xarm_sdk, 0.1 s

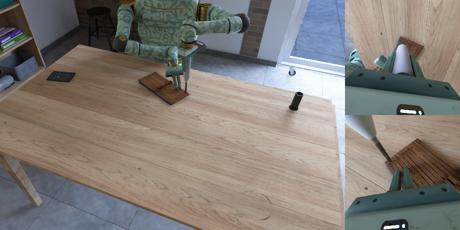R 473 131 29, 70 32 -64, 41 -91 0, 10. L 506 180 191, -1 0 -100, 88 -47 -1, 36. Base. Camera 1688 298 948, -72 -12 -68, -17 99 1
right.set_servo_cartesian([472.7, 130.7, 29.2, -179.7, -50.5, 23.9])
right.set_gripper_position(74)
left.set_servo_cartesian([506.4, 179.6, 191.5, -179.7, 0.3, 61.7])
left.set_gripper_position(278)
base.move(0.0, 0.0, 0.0)

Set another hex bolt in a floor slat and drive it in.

right.set_servo_cartesian([472.6, 130.6, 29.3, -179.7, -50.5, 23.8])
right.set_gripper_position(76)
left.set_servo_cartesian([506.0, 179.5, 190.8, -179.7, 0.3, 61.7])
left.set_gripper_position(201)
base.move(0.0, -0.1, 0.0)
